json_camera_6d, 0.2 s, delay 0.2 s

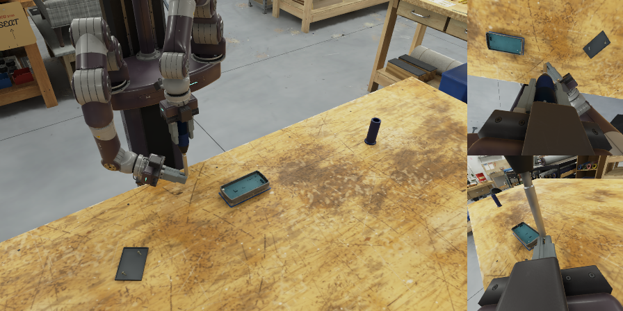R -161 72 1242, 95 28 11, -10 65 -76, 3. L -149 -57 1132, 1 77 64, -85 35 -40, 37. Base. Camera 1767, 0 -76 -65
{"right": {"position": [-0.161, 0.072, 1.242], "rotation": [0.288, -0.708, -0.645, -0.103, 0.647, -0.755], "gripper": 0.003}, "left": {"position": [-0.149, -0.057, 1.132], "rotation": [0.531, 0.542, -0.651, -0.847, 0.346, -0.403], "gripper": 0.037}, "base": [0.000, 0.000, 0.000]}

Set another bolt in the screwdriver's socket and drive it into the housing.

{"right": {"position": [-0.161, 0.072, 1.243], "rotation": [0.287, -0.708, -0.645, -0.103, 0.647, -0.755], "gripper": 0.016}, "left": {"position": [-0.149, -0.058, 1.131], "rotation": [0.531, 0.542, -0.651, -0.847, 0.346, -0.403], "gripper": 0.027}, "base": [0.000, 0.000, 0.000]}
